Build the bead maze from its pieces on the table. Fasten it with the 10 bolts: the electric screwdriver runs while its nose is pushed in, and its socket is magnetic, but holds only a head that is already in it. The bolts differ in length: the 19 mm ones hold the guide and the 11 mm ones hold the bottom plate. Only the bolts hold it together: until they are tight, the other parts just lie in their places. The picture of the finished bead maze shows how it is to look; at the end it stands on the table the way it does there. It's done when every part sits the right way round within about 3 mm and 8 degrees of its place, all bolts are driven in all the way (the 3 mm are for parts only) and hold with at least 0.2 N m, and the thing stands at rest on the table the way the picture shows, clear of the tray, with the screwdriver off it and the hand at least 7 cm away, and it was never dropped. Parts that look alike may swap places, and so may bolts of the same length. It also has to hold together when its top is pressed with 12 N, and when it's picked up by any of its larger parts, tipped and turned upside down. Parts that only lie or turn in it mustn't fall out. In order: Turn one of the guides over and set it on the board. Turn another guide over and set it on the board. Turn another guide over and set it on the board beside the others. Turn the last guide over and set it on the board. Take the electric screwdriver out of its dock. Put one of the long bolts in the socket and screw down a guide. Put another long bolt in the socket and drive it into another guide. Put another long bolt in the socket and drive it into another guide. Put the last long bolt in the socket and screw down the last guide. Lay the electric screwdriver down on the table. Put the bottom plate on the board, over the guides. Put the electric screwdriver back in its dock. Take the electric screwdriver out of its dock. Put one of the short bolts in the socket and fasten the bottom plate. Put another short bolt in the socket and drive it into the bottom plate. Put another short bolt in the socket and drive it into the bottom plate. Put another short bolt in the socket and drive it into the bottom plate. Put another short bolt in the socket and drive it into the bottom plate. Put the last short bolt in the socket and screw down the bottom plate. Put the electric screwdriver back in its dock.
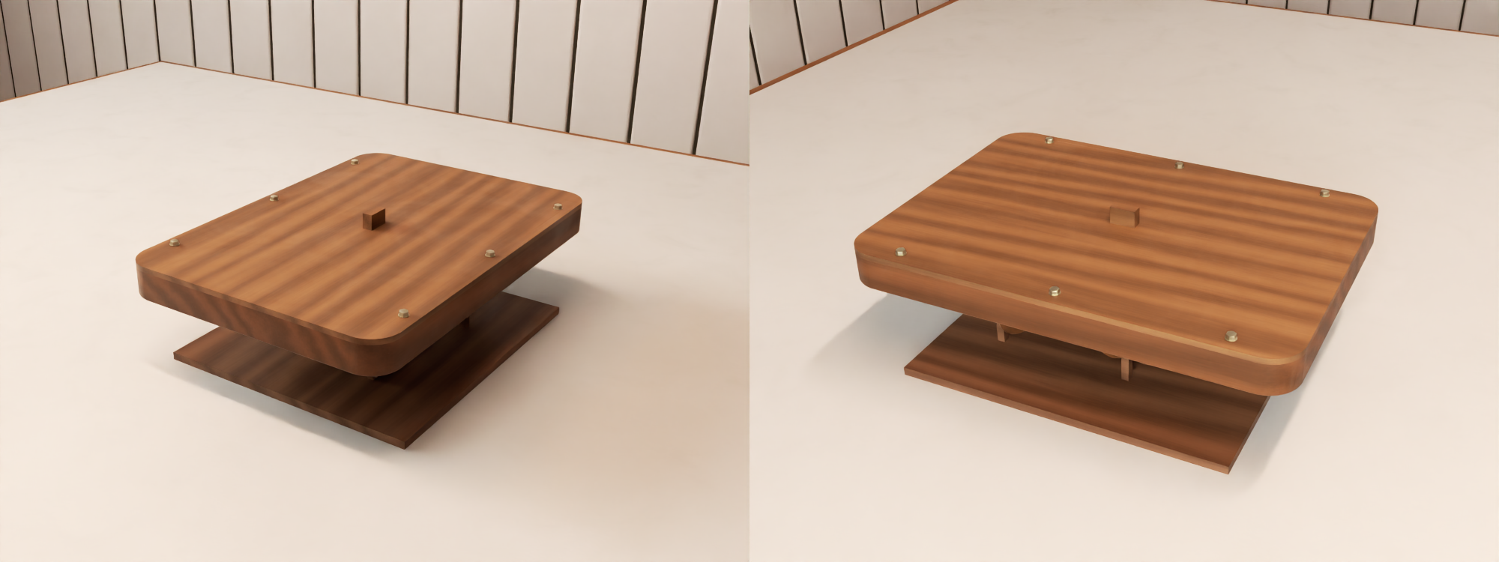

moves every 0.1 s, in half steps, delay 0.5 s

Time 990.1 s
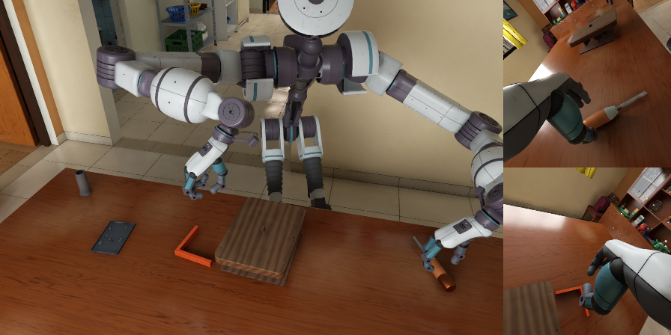C535 R465680478500600500413500450010t524537633i526580635m509554593e396613552 L638730457500600500598500518062t521483653i533401654m509401654e698681563

L500500502
hold
hold
hold
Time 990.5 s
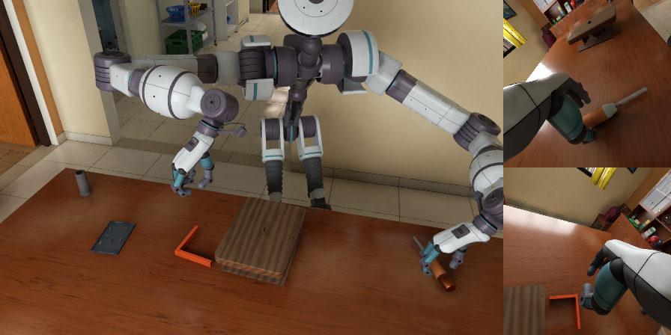C535 R459677477500600500420500440010t524537633i526580635m509554593e389620563 L638733456500600500598500518062t521483653i533401654m509401654e698682563

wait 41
L500504500
L500508500
L500512500
L500512500
L500512500
L500512500
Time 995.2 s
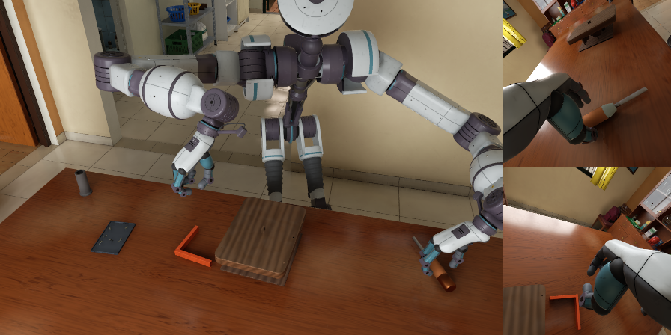C535 R459677477500600500421500439010t524537633i526580635m509554593e389620563 L638733457500600500598500518062t521483653i533401654m509401654e698682563

L500512500
L500512500
L500510500
L500508500
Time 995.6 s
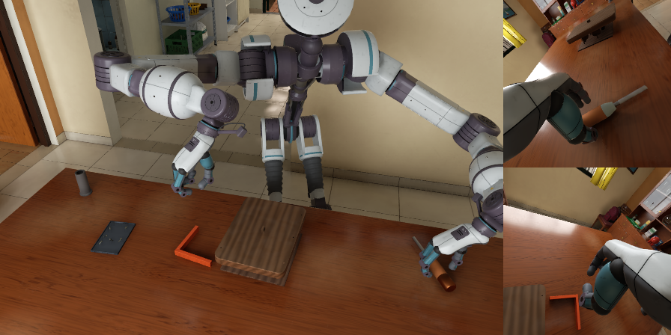C535 R459677477500600500421500439010t524537633i526580635m509554593e389620563 L638735457500600500598500518062t521483653i533401654m509401654e698683563

L500506500
L500506500
L500506500
hold
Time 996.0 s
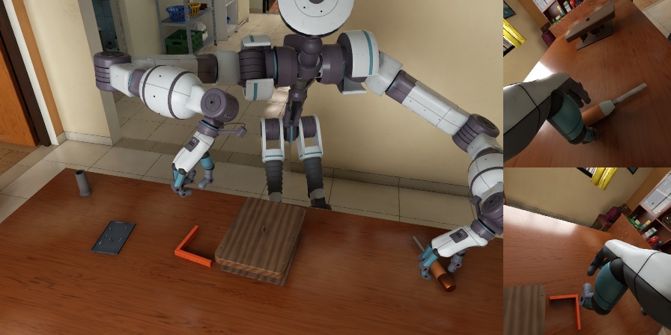C535 R459677477500600500421500439010t524537633i526580635m509554593e389620563 L638738457500600500598500518062t521483653i533401654m509401654e697684563

L502502500
hold
hold
hold
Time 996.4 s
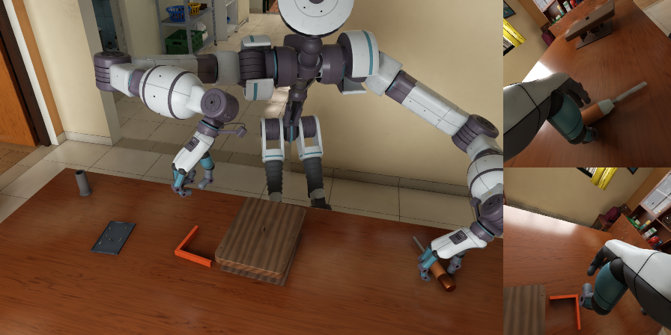C535 R459677477500600500421500439010t524537633i526580635m509554593e389620563 L638739457500600500598500518062t521483653i533401654m509401654e697685563

Lt500496500i500503500m500503500
Lt500494500i500505500m500505500
Lt500494500m500505500
Lt500496500i500505500m500505500
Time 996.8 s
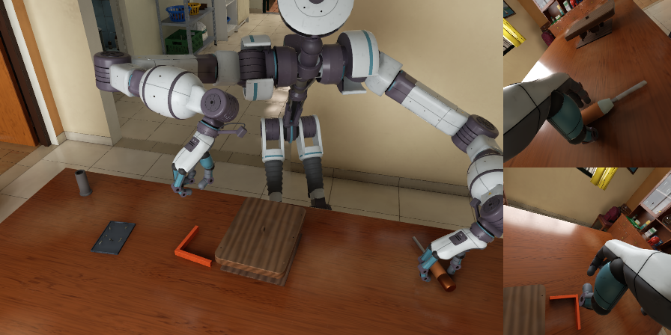C535 R459677477500600500421500439010t524537633i526580635m509554593e389620563 L638740457500600500598500518062t521483653i533401654m509401654e697685563

Lt500496500i500505500m500505500
Lm500505500
Lt500497500i500504500m500505500
Lt500496500i500504500m500505500
Lt500496500i500504500m500505500
Lt500496500i500504500m500505500
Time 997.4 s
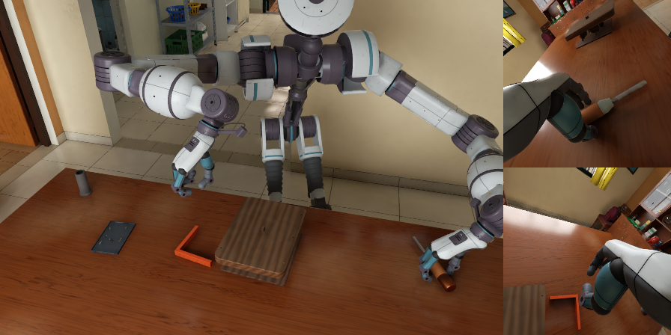C535 R459677477500600500421500439010t524537633i526580635m509554593e389620563 L638740457500600500598500518051t521477653i533406654m509406654e697685563

Lt500496500i500504500m500505500
Lt500501500i500504500m500505500
Lt500501500i500504500m500505500
Li500504500m501500500
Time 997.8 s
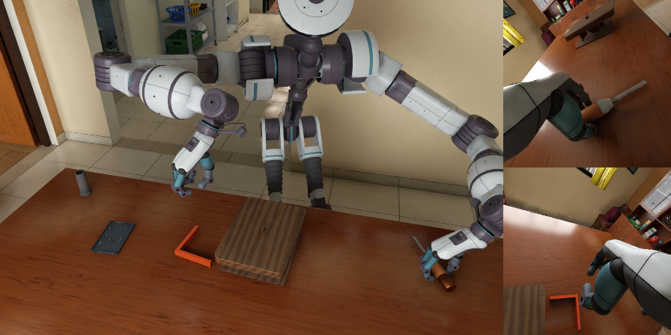C535 R459677477500600500421500439010t524537633i526580635m509554593e389620563 L638740457500600500598500518041t522474653i533412654m509412654e697685563

Li500504500m500499500
Li500504500
Lt500495499i500501499m500502499
Lt501484496i499505498m500508497
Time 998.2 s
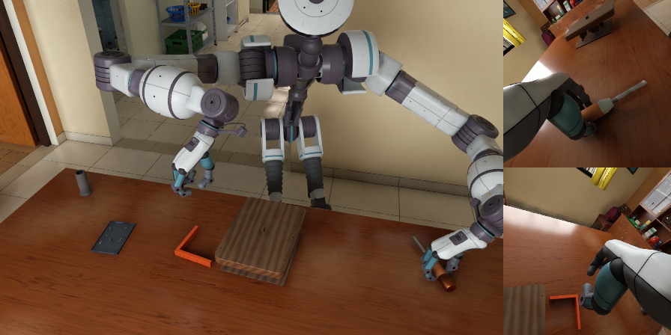C535 R459677477500600500421500439010t524537633i526580635m509554593e389620563 L638740457500600500598500518033t522471653i533417654m509418655e697685564

Lt502474494i499510497m499512496
Lt502471492i498513496m499513495
hold
Li498514496m499513495
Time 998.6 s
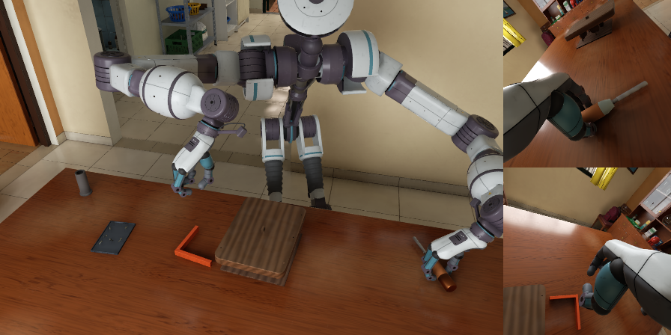C535 R459677477500600500421500439010t524537633i526580635m509554593e389620563 L638740457500600500598500518033t521473653i533420655m509419655e697685563

L498496500
L498492500
L500480500t503472492
L500466500
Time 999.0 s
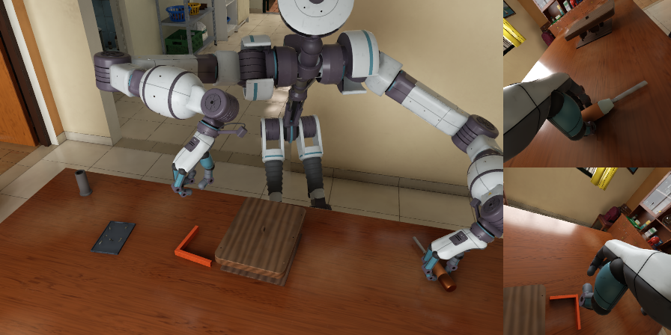C535 R459677477500600500421500439010t524537633i526580635m509554593e389620563 L638740457500600500598500518028t521469653i533420654m509420654e697685564

L500444500
L500432500
L500422500
L498420500502500500500
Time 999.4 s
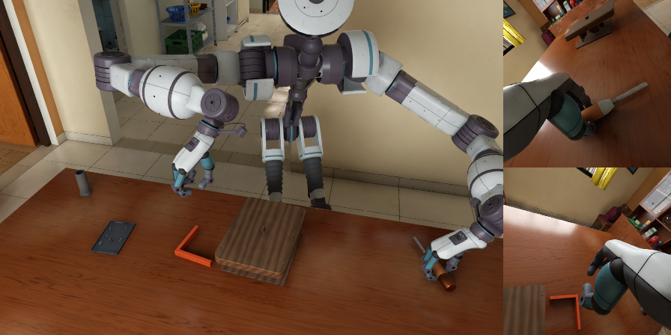C535 R459677477500600500421500439010t524537633i526580635m509554593e389620563 L638740457500600500598500518028t521469653i533421654m509421654e697685563

L500418500
L500420500
L500422500
L500420500
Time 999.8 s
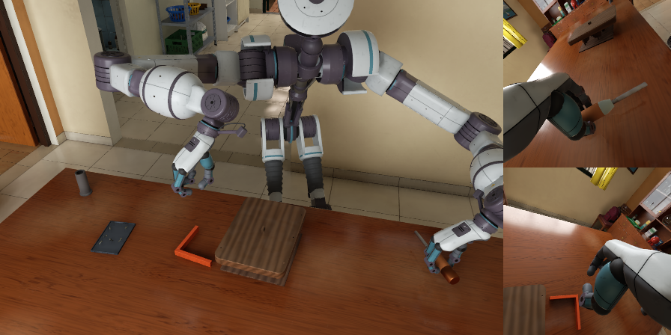C535 R459677477500600500421500439010t524537633i526580635m509554593e389620563 L638730457500600500598500518028t521469653i533421654m509421654e698681563

L500420500
L500420500
L500426500
L500434500
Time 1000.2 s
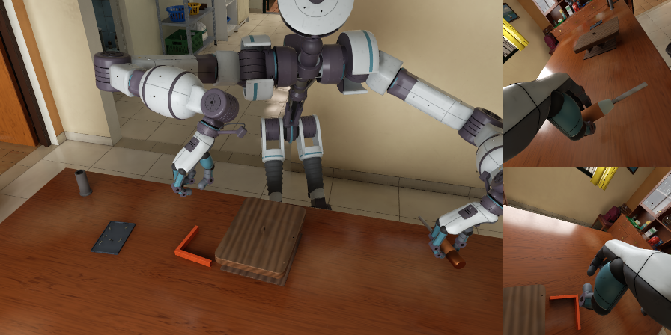C535 R459677477500600500421500439010t524537633i526580635m509554593e389620563 L638714457500600500598500518028t521469653i533421654m509421654e700676561

L500448500
L500466500
L500482500
hold
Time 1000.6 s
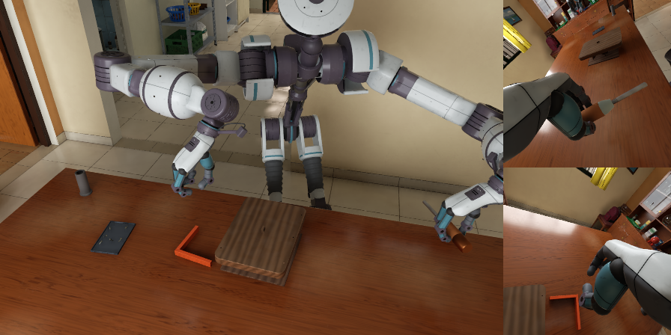C535 R459677477500600500421500439010t524537633i526580635m509554593e389620563 L638698457500600500598500518028t521469653i533421654m509421654e700670559

hold
hold
hold
B500500498
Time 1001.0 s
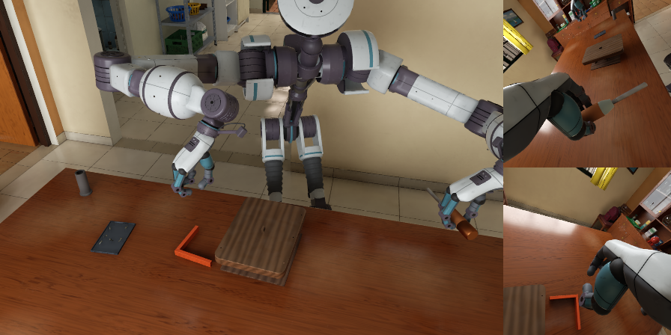C535 R459677477500600500421500439010t524537633i526580635m509554593e389620563 L638688457500600501598500518028t521469653i533421654m509421654e700666557

B500500492
B500500482
B500500471
B500500461
B500500453
B500500445
B500500438
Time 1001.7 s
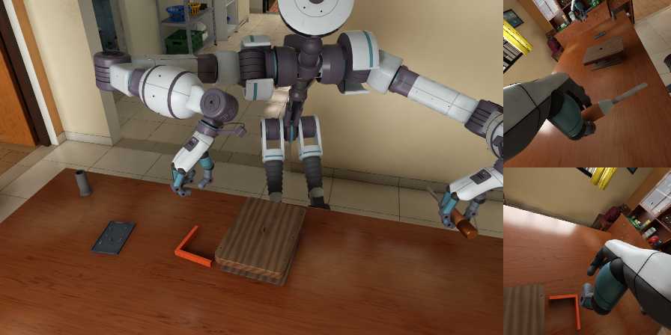C535 R458677478500600500420500440010t524537633i526580635m509554593e388620564 L637687456500600501598500517028t521469653i533421654m509421654e700666556

B500500431
B500500425
B500500420
B500500416
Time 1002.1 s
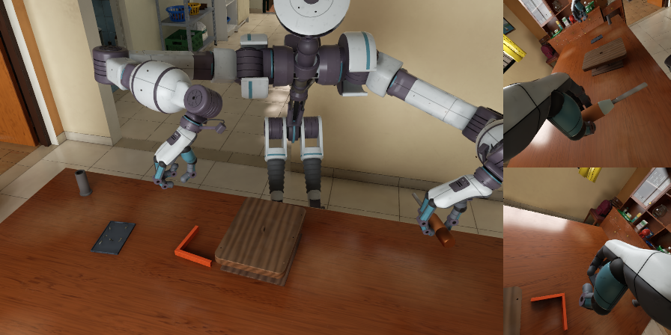C535 R443677488500600500414500448010t524537633i526580635m509554593e382620581 L618687448500600501600500507028t521469653i533421654m509421654e691666541

B500500414
B500500413
B500500414
B500500415
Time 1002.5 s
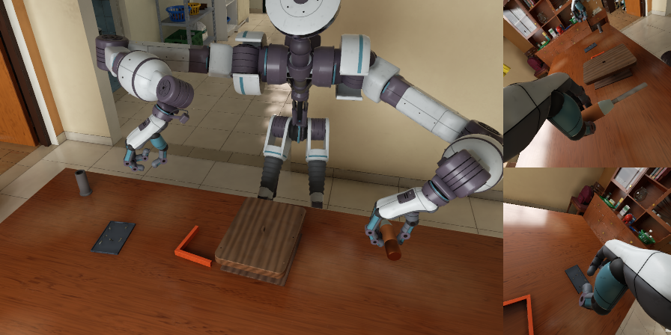C535 R416677510500600500406500466010t524537633i526580635m509554593e374620614 L581687438500600501599500488028t521469653i533421654m509421654e670666515

B500500417
B500500421
B500500426
B500500432
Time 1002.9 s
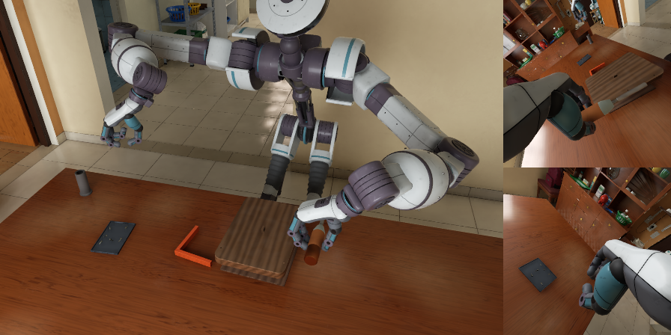C535 R390677546500600500401500489010t524537633i526580635m509554593e374620656 L533687436500600501594500465028t521469653i533421654m509421654e637666490

B500500438
B500500446
B500500454
B500500463
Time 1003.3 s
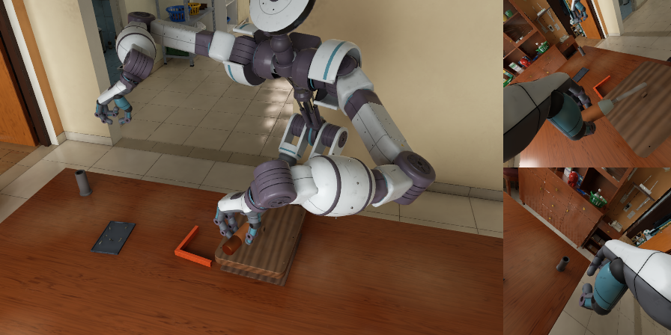C535 R373677586500600500401500513010t524537633i526580635m509554593e384621697 L486687445501600501583500444028t521469653i533421654m509421654e600666473

B500500473
Lt503473492 B500500483
hold
hold
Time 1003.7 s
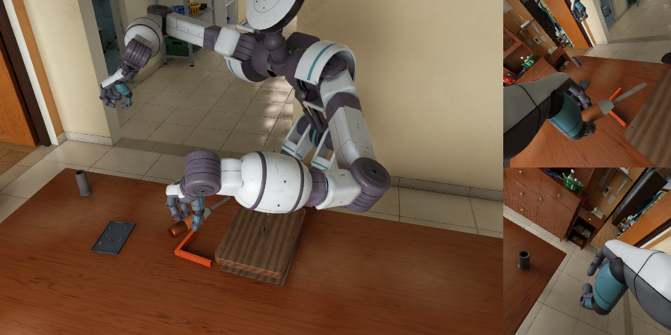C535 R367677618500600499405500530010t524537633i526580635m509554593e398621725 L453687459501600500571500430028t521469653i533421654m509421654e570666466

hold
hold
hold
hold
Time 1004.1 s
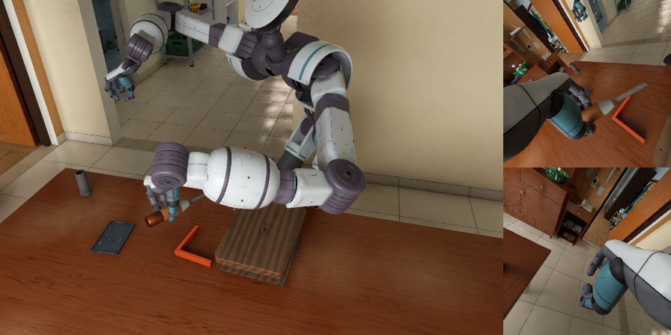C535 R366677633500600499408500538010t524537633i526580635m509554593e406621737 L439687468501600500565500424028t521469653i533421654m509421654e556666465

hold
hold
hold
hold
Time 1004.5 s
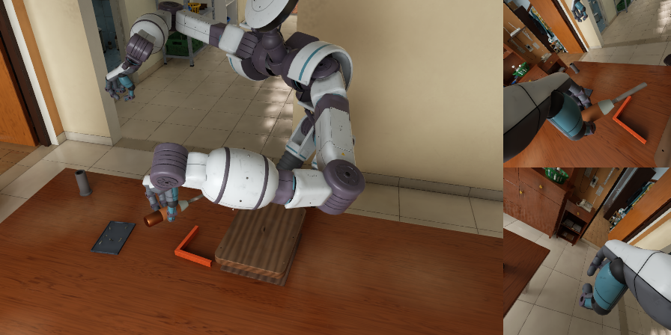C535 R366677633500600500408500538010t524537633i526580635m509554593e406620738 L439687468501600500565500424028t521469653i533421654m509421654e556666465

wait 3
L499496502t502473492
L491486504501504503500
L481472511502510505500
L464458518503518513500
L446452526504524518500
L431458534506530523500
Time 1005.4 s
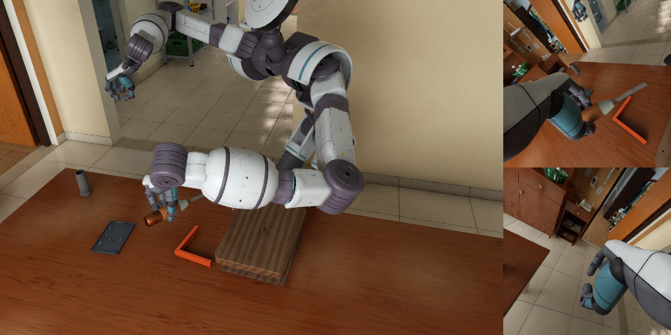C535 R366677633500600500408500538010t524537633i526580635m509554593e406620738 L438687468501600500565500424028t521469653i533421654m509421654e556666465

L420472542507534526500
L415488548505536530500
L413498552506534532500
L413502556508534533500
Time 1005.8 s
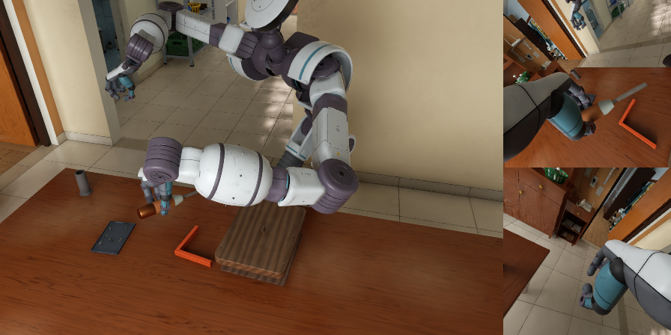C535 R366677633500600500408500538010t524537633i526580635m509554593e406620738 L433681471494600502558505419028t521469653i533421654m509421654e552665465

L413502561507532535500
L413500565506530537500
L416502567506528537500
L418500568506526537500
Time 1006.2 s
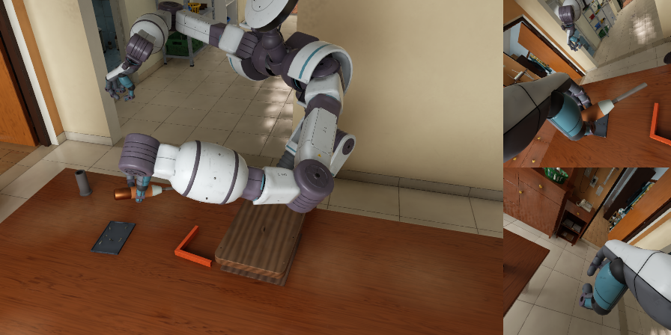C535 R366677633500600500408500539010t524537633i526580635m509554593e406620738 L416677480476597510534518408028t521469653i533421654m509421654e536667468

L419500571506524537500
L420500573506522537500
L422500577505518539500
L426496579505516539500
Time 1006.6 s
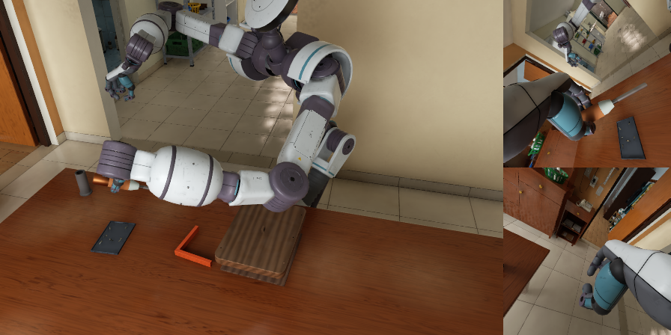C535 R366677633500600500408500539010t524537633i526580635m509554593e406620737 L397677493457587522507528404028t521469653i533421654m509421654e521673475

L429492578505516539500
L430488579504514540500
L432490584504512540500
L436492586502510539500e449530559
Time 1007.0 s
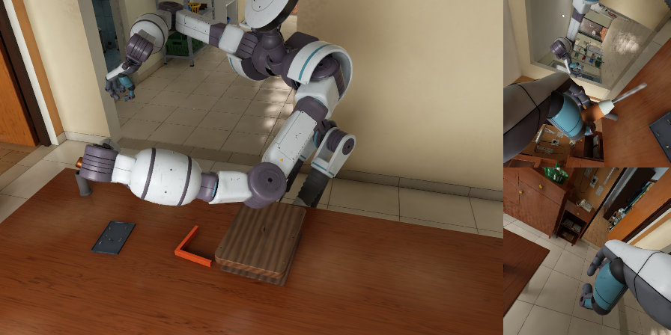C535 R366677633500600500408500539010t524537633i526580635m509554593e406620737 L379677508441573535483531406028t521469653i533421654m509421654e507678484

L437490587502510539500
L438488590503508542500
L441488593503506542500
L444488592501502541500
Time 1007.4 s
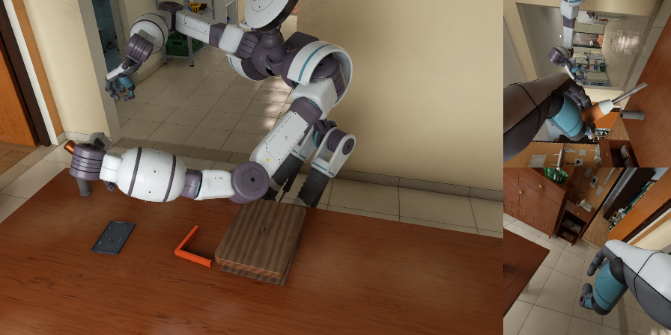C535 R366677633500600500408500539010t524537633i526580635m509554593e406620738 L364674525427553544465527410028t521469653i533421654m509421654e495683494

L447488590501500541500i498514495
L455496580501500537500
L464508567501500530500
L478518543499498520500
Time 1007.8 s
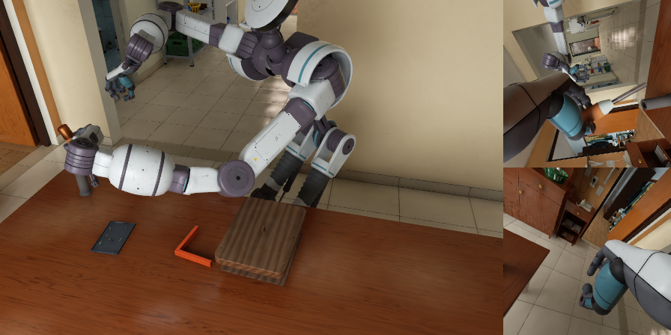C535 R366677633500600500408500539010t524537633i526580635m509554593e406620737 L350672543419529551452517414028t521469653i533421654m509421654e485688506

L491528522499498511500
L498528508
L499518502
L500508500
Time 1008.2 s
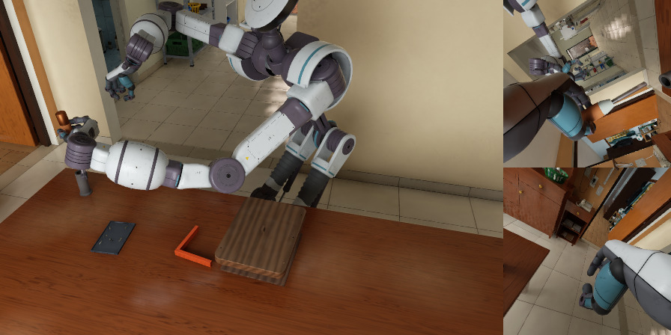C535 R366677634500600500408500539010t524537633i526580635m509554593e406620738 L340670561415506552448504415028t521469653i533421654m509421654e477693519

hold
hold
hold
hold
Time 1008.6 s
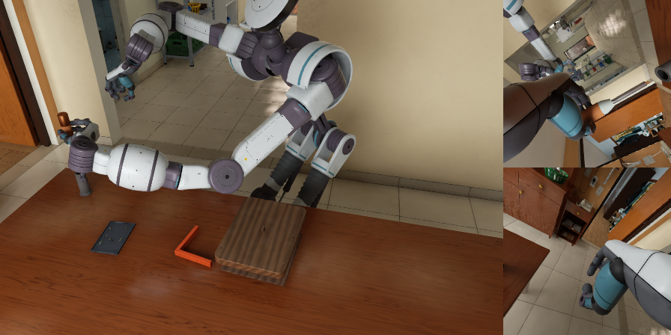C535 R366677633500600500408500538010t524537633i526580635m509554593e406620738 L337674565414500551449500414028t521469653i533421654m509421654e476697524

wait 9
Lt501473492
hold
hold
hold
hold
hold
hold
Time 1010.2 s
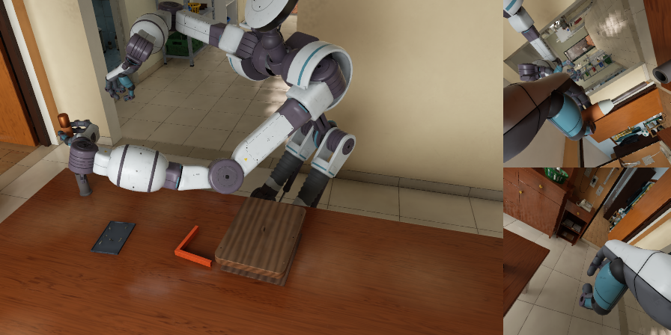C535 R366677633500600500408500538010t524537633i526580635m509554593e406620738 L337675565414501551449500414028t521469653i533421654m509421654e476697524

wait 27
L502500501t500473492
L500504500
L500510500i499514496
L497516501
L496524503
L496530503
L497538501
L500544500t501473493
L500548500
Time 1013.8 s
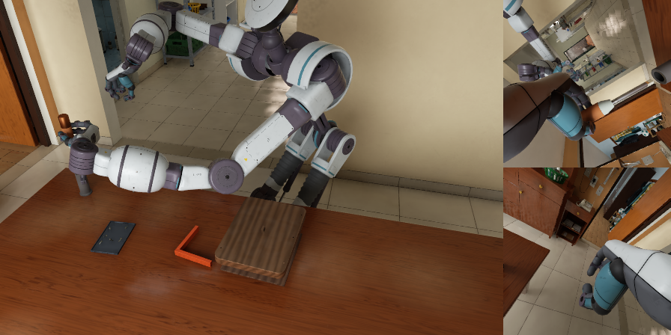C535 R366677633500600500408500538010t524537633i526580635m509554593e406620738 L337676565414501551449500414028t521469653i533421654m509421654e477697524

L500552500501500498500
L502550501t502473492
L502548501e506508496
L502540501
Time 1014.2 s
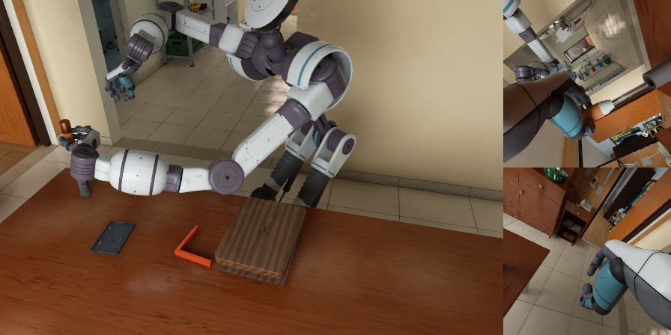C535 R366677633500600500408500538010t524537633i526580635m509554593e406620738 L336683565414501551449500414028t521469653i533421654m509421654e477699526

L501528498
L500518500
L500506500
hold
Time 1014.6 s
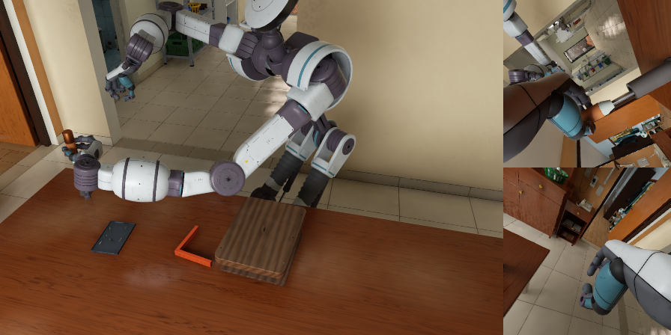C535 R366677633500600500408500538010t524537633i526580635m509554593e406620738 L336693565414501552448501414028t521469653i533422654m509421654e478702528

hold
hold
hold
L500502500
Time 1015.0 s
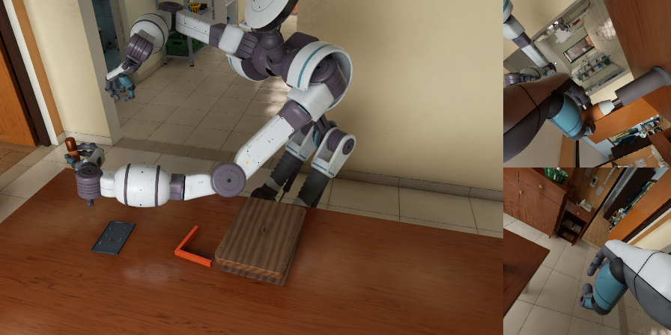C535 R366677633500600500408500538010t524537633i526580635m509554593e406621738 L336700565414501551449501414028t521469653i533422654m509421654e478703528

L500508500
L500512500
L500512500
L500510500i498514495
L502508501
L502508501
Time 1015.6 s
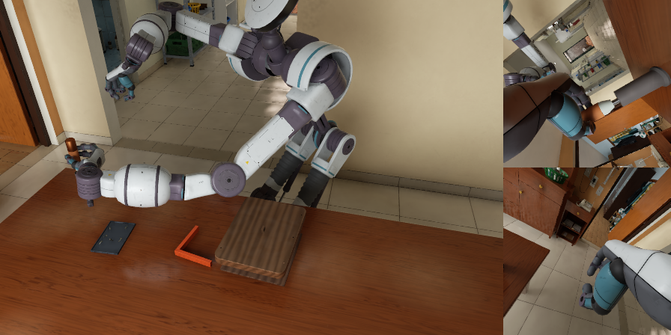C535 R366677633500600500408500538010t524537633i526580635m509554593e406621738 L336700565414501551449501414028t521469653i533422654m509421654e478703528

L500508500
L500508500
L500510500t503473492
L500498500
